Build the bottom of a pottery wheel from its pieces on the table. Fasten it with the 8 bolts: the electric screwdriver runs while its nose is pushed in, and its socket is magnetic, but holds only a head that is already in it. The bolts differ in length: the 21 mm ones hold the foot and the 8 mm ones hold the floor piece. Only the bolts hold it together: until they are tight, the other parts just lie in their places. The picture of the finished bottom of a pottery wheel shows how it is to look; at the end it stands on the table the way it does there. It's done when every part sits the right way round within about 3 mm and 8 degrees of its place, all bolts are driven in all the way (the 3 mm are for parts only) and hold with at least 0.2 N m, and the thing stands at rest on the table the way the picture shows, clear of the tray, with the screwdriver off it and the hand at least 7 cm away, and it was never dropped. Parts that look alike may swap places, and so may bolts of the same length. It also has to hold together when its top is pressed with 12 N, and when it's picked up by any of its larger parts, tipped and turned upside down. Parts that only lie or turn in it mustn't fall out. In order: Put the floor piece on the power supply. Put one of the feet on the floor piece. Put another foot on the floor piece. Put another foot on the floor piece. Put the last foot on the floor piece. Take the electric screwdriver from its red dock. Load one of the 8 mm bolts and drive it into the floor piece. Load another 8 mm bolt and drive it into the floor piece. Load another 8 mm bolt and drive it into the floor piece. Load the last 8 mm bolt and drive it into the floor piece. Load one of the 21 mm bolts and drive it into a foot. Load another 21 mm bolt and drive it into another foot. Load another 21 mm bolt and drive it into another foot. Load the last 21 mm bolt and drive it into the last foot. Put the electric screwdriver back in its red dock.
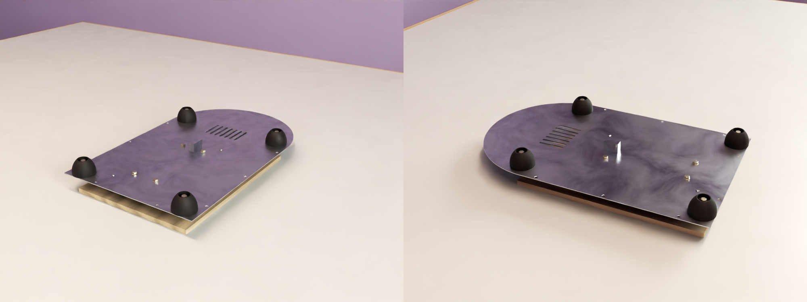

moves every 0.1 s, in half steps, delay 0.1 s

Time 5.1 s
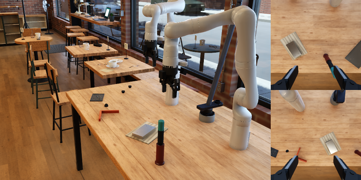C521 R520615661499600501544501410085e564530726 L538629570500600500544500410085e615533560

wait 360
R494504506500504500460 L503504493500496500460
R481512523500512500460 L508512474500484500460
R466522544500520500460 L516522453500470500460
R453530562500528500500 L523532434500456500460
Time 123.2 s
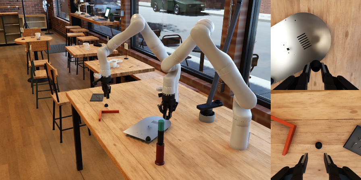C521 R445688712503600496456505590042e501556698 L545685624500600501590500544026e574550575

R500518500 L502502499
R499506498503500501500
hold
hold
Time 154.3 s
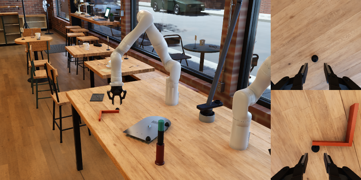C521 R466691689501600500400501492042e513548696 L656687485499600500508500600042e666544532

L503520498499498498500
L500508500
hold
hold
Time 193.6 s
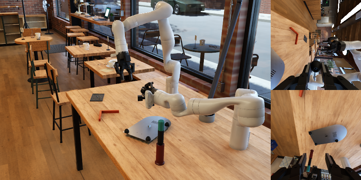C521 R484632643517588456582512556050e541535699 L509637603457517589492401515026e602610480

R452536586509484511500 L508564566449500475500
R452536586509486511500 L510562566450500476500
R455532577508486509500 L508554559454500479500
R461528571508488509500 L506548552458500481500
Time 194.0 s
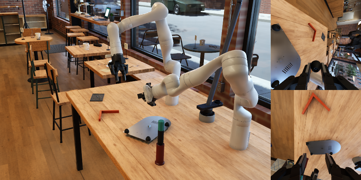C521 R474640662515592463574515566050e535537699 L511651617464553577476416548026e591573504

R466524563507488507500 L505542546462500484500
R467524558507490507500 L508538544465500484500
R470524554506490506500 L505534539467498485500
R470520551504492507500 L506532541470500486500
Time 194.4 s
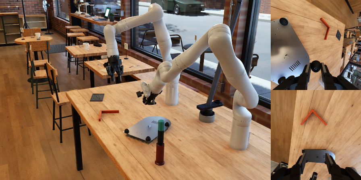C521 R466645675513594468567515573050e529539699 L513660626472575560467434568026e584552538

R471520553506492506500 L506534541470500486500
R472520550506490506500 L505536539468500487500
R472520550506490506500 L505536539468500487500
R470524554506490506500 L506538541468500487500
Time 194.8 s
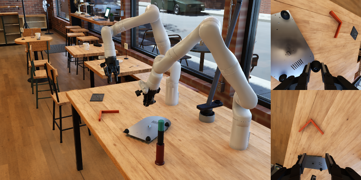C521 R460649686511596473561515578050e524541701 L513667635481589542461454580026e581547565

R466526563506488506500 L507546542465500484500
R461528573507486507500e461518505 L508554544461500482500
R456532581509486506500 L507556538462500481500
R454536585510484508500 L506554529466500483500
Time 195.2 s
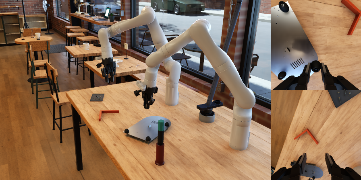C521 R453655700509597478553514584050e517544702 L515676644492598519457479588026e575551590

R451536589510484508500 L504548514472500489500
R450536587510484508500 L503540505479500492500
R450536587510484508500 L502524499487500494500
R450536587510482508500 L502510499
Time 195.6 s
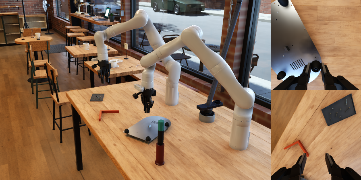C521 R442663719506599485541511590050e506549706 L515685646500600501456499590026e569561607

R453534588509482506500
R454534585510484505500
R458532580510486505500 L500502500
R461530571509486506500e463530520
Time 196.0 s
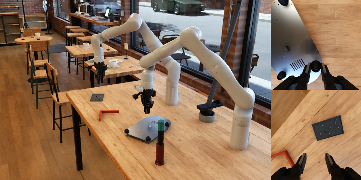C521 R432670738503600493529506595050e496556713 L515685646500600500456500590026e569562608

R466524563508488505500
R471520553507490503500
R477516540505494504500
R485512528504496502500
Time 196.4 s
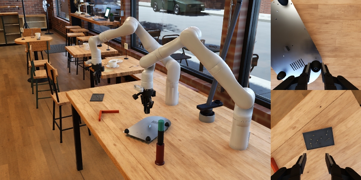C521 R426675750501600498521502598050e489562717 L515686647500600500456500590026e568562608

R492508514
R496502505501498502500
hold
hold
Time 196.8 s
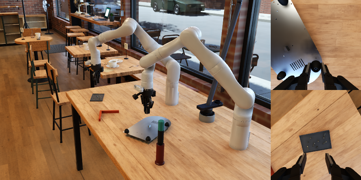C521 R424677753501600499519501598050e487564719 L515686647500600500456500590026e568562608

hold
hold
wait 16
L500506500502500499500
L499516498502500496500
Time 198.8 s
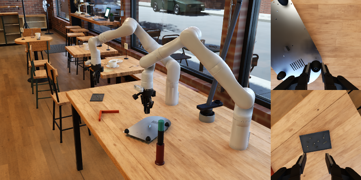C521 R424676753500600499519501598050e487564719 L515686647500600500456500590026e568562608

L499526498504500495500
L498530501504500495500
L499528503502500496500
L502526499
